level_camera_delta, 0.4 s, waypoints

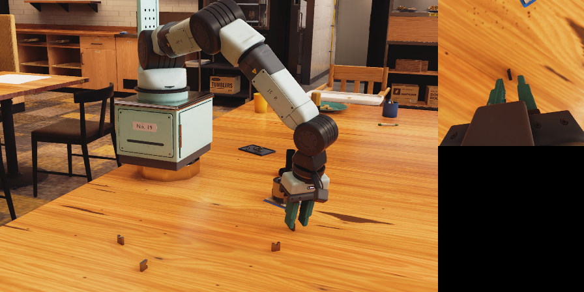R 183 466 1051, -9 96 25, 93 0 36, 25. Camera 498, 0 27 96, 100 -1 0

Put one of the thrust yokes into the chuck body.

R502510499499492500496
